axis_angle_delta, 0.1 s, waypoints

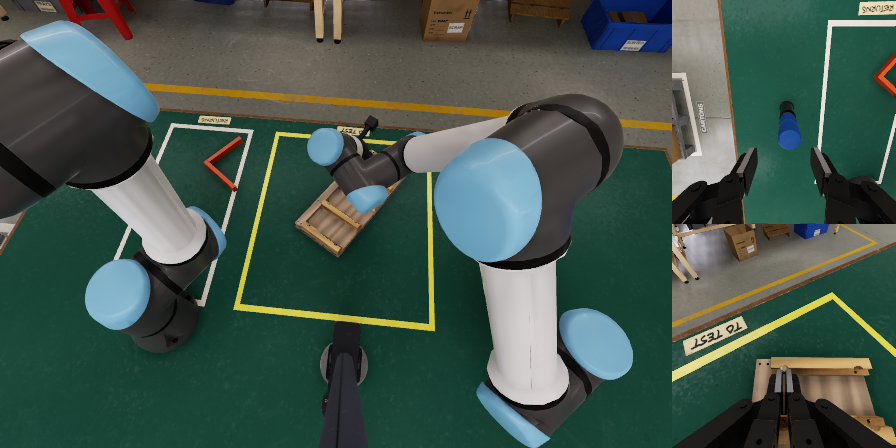R 542 -16 54, 55 -35 -76, -52 -85 1, 2. L 403 720 274, 0 0 -100, 0 -100 0, 58. Camera -96 7 845, 47 5 -88, 11 -99 0

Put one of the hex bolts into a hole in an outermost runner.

right position: 0.1 -0.1 -0.5; gripper: 0.0
left position: 0.0 0.0 0.0
